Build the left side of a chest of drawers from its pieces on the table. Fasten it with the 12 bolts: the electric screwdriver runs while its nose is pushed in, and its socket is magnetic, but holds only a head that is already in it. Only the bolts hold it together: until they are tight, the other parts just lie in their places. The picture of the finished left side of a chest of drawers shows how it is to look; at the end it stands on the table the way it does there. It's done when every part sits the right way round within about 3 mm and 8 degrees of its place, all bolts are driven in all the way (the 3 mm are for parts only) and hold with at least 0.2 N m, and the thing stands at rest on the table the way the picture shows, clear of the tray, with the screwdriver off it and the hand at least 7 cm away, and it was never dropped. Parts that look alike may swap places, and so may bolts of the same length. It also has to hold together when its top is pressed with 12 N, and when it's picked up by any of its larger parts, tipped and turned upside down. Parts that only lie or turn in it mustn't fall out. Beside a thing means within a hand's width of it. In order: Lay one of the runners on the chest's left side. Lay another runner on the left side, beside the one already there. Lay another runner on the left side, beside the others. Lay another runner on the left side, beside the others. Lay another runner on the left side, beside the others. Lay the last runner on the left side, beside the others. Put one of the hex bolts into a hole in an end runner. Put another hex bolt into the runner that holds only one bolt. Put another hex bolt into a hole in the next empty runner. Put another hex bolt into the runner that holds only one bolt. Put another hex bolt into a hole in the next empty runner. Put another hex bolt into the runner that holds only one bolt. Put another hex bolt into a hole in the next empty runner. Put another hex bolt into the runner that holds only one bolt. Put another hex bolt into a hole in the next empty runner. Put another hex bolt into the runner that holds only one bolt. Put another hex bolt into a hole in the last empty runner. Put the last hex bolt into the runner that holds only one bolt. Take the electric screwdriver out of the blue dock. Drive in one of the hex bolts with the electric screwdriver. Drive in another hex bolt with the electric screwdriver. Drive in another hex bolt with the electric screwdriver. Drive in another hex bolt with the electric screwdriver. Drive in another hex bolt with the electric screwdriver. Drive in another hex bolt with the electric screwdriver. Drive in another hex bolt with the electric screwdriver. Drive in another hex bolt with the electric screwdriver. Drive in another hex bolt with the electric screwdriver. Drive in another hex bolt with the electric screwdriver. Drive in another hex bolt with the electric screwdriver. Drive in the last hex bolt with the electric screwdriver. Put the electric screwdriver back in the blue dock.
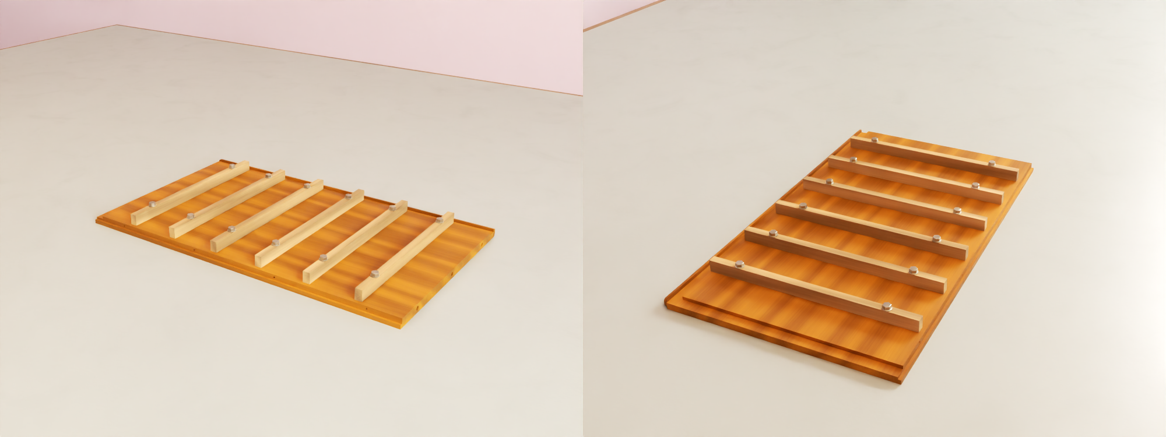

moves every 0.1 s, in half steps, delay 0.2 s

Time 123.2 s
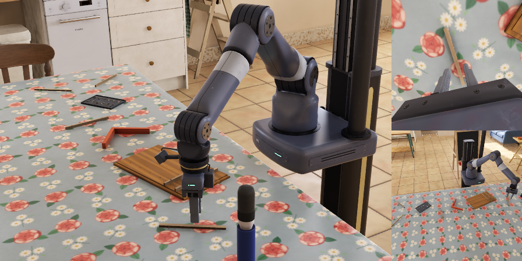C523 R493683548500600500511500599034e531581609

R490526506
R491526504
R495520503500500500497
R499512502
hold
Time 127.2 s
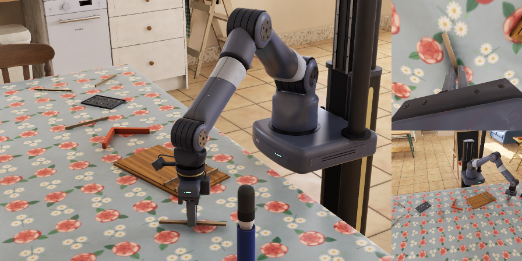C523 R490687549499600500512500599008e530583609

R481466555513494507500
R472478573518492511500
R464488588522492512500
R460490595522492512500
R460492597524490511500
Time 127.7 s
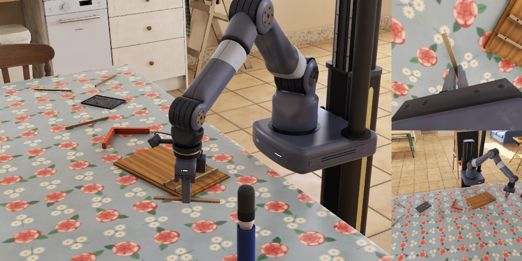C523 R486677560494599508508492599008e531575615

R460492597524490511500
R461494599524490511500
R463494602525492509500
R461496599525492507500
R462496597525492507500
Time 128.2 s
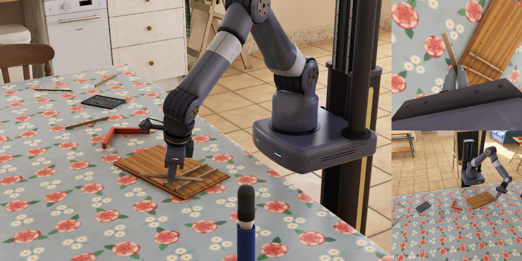C523 R476675586483594529501471596008e529570622

R462494596525492507500
R460492595525492507500
R458492596526492505500
R460492597524494502500
R462494597524494502500
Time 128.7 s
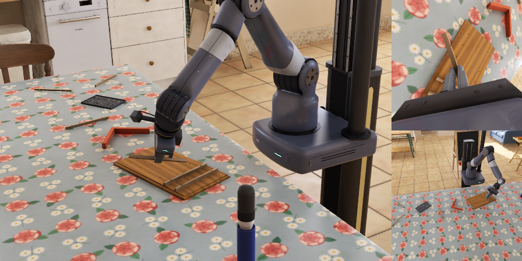C523 R465674613475584548496450586008e525568628

R461494599524494502500
R461496599525494500500
R460496597525496500500
R460496597523496500500
R460494597523496500500
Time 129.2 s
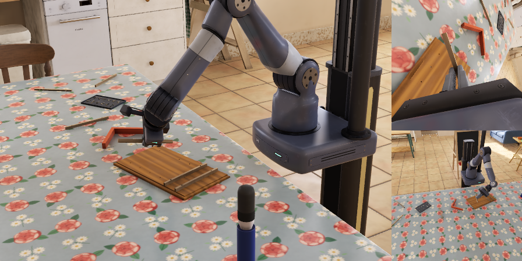C523 R454672639471571564492431572008e519569635

R460492597523496500500
R460490595523498500500
R459492599521498497500
R461494599521498497500
R466500588519498499500
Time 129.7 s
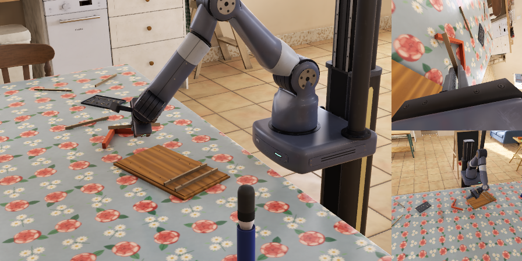C523 R444671666470556577489418556008e510572643

R472510573516498500500
R480522551513498499500
R487534532
R493540517502500501500
R498538508
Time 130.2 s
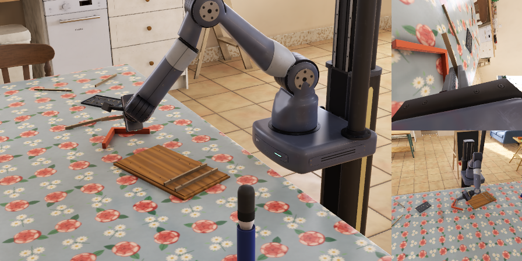C523 R435673687470544585486410541008e501579651

R499528502
R500520500
R500510500
hold
hold
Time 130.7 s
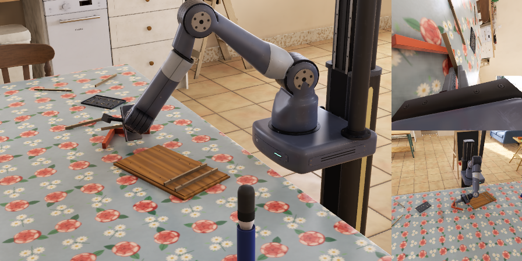C523 R434681690470543585486410540008e496585652

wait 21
R502500501
R502504501
R502508501
R502510501
R502510501
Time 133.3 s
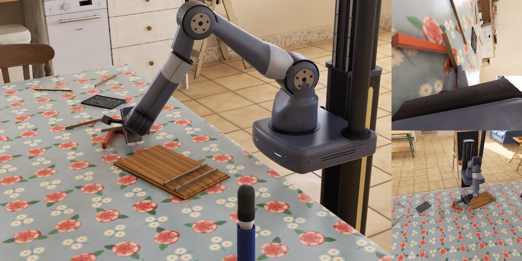C523 R434683690470543585486410541008e496586651

R502506501
R502502501501500498514
R502500501500500500512
hold
hold
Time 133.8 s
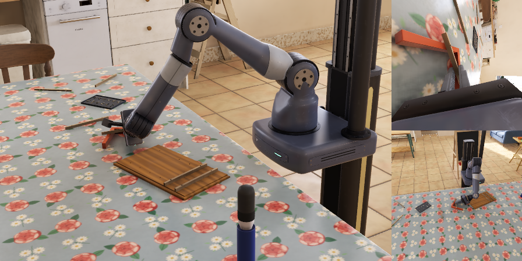C523 R434685690470543585485410540017e495588651

hold
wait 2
R499498502495500497500
R500498500487500494500
R502498501475500491500
R504500501468500489500
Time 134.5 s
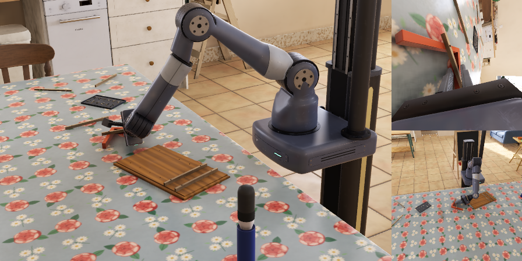C523 R434685690470544585485410542020e495587651

R502500501466500487500
R502500501466500487500
R502498501464500488500
R502498501464500488500
R501498498464500486500
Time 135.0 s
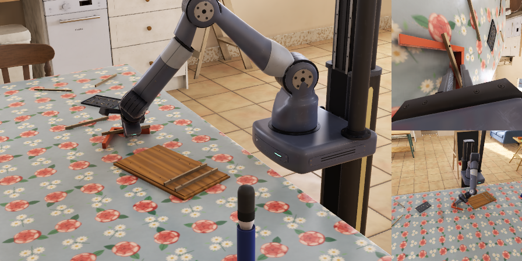C523 R434685689476569569477427564020e500578658

R502500499464500486500
R502500501464500488500
R502500501464500488500
R502500501466500487500
R500498500466500487500
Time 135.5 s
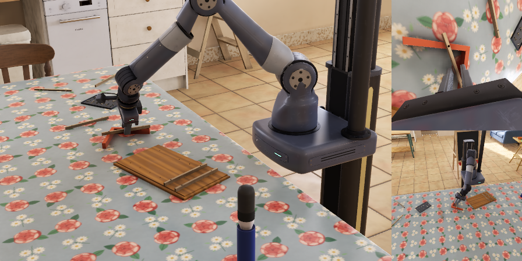C523 R434685689485590542470456585020e503573668

R501500498464500486500
R502500499464500486500
R502500499472500490500
R502500499479500494500
R502498501488500497500
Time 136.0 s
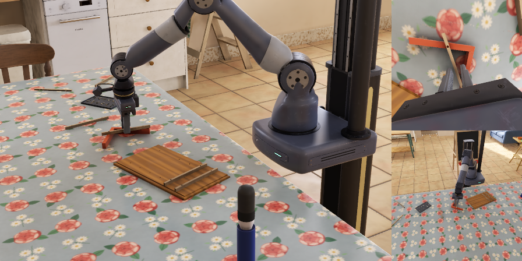C523 R434685689496599510467489594020e502574677

R502498501
hold
hold
hold
hold
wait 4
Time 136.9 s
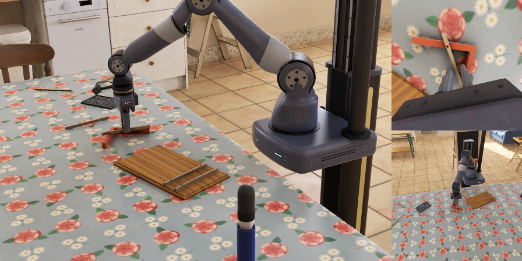C523 R434685689499600501467499594020e502575680

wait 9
R502498499499500498500
hold
R502500501500500500480
R502500501
hold
hold
hold
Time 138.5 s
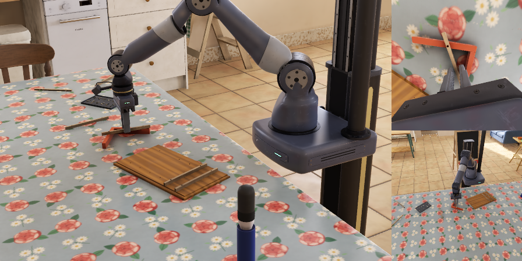C523 R435685689500600500467500594011e502576680

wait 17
R502496501
R502488501
R505480495500498500500
R510472484
R519470468501496498500
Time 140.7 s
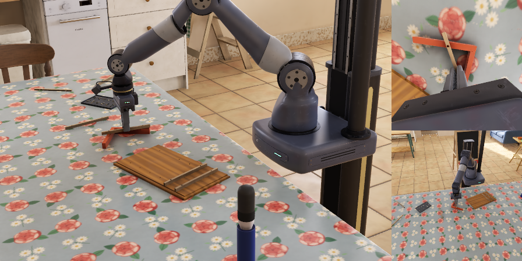C523 R435684689500600500467500594005e502575680

R532476450499494496500
R544486435499492496500
R551494423501488498500
R558500414501486498500
R556500411499486498500
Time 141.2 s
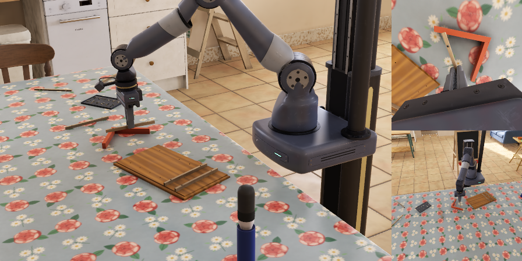C523 R441679678502600500462501593005e507569675

R556500411499486498500
R556500413501486498500
R557502416500484500500
R559500416498482501500
R561500417498482501500
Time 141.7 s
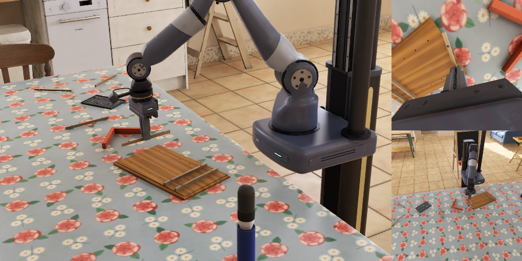C523 R456679654504600501450501587005e515563663

R558500414498480501500
R554502419498482501500
R550508428498484501500
R538516444499486502500
R524522463499490502500
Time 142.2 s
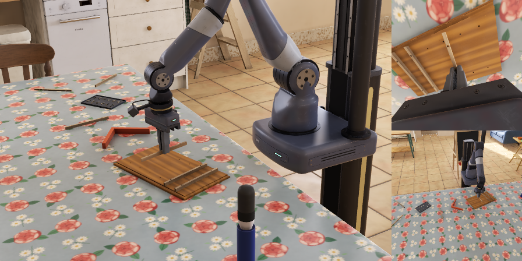C523 R471679630501600501436500577005e524559652

R514522479
R506518491498498499500
R502512499
R499506502
hold
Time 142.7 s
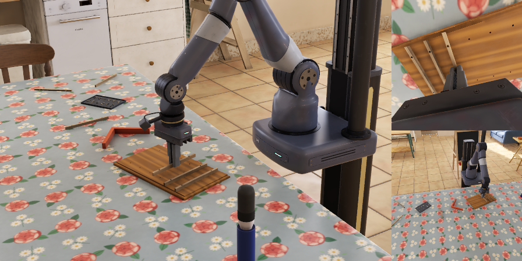C523 R477685620500600500430500571005e524560646

hold
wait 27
R501500502
R503506503
R505512503499502502500
R503512503
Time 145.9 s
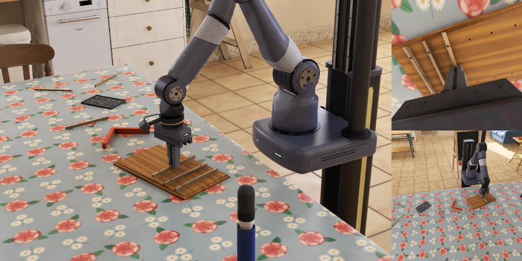C523 R477686621500600500430500571005e523561646

R501508502500500500500
R500504500
hold
hold
hold
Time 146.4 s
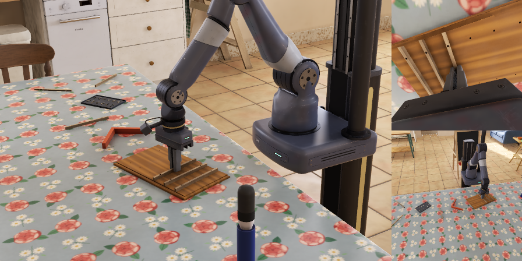C523 R478688621500600500430500572005e522562645

R501500502
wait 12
R501500502500500500514
R501500502500500500511
hold
R500498500
hold
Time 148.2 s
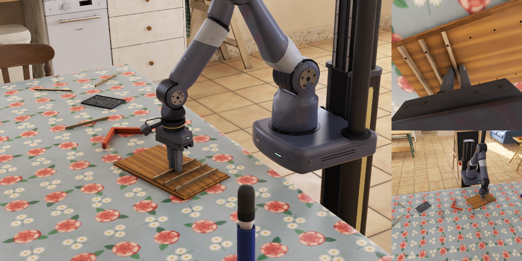C523 R478689621500600500430500572016e522562645

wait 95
R499494502
R499480502e500482500
R500464500e498462499
R502452501e499450498
R502446501e498446499
R501446502e498444499
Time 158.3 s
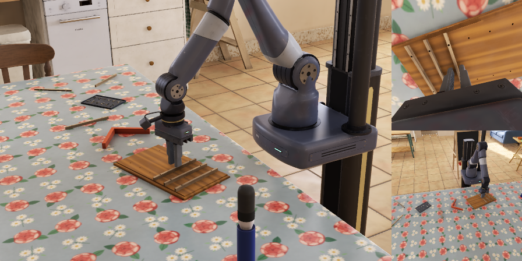C523 R478683621500600500430500572016e522558645

R499452502e495450497
R501466502e493460496
R502484501
R502496501
hold
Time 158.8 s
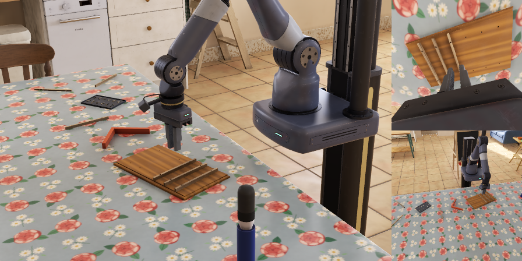C523 R478671621500600500430500572016e522545645

hold
R499498502
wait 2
B500499500
B502494500
B505485500
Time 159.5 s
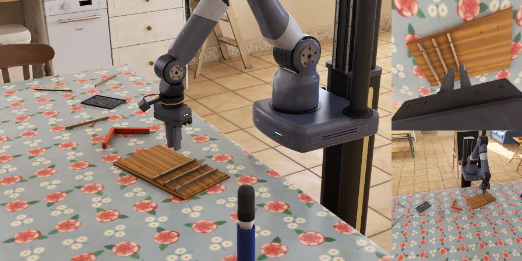C523 R478671621500600500430500572016e522545645

B507476500
B510467500
B512459500
B514453500
B516447500
